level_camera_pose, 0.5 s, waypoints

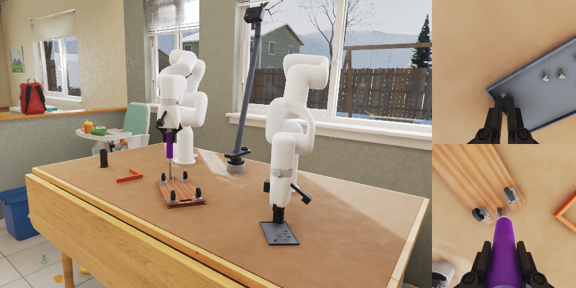R -211 277 1389, 1 100 0, -97 1 25, 31. L 228 468 989, 0 100 -1, -49 -1 -87, 8. Camera 500, 0 21 98, 100 -2 0
R447569597501600500403501525031 L557617497500600499451499413008

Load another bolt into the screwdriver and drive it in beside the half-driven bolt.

R447569597501600500403501525000 L557618498500600499451499413009
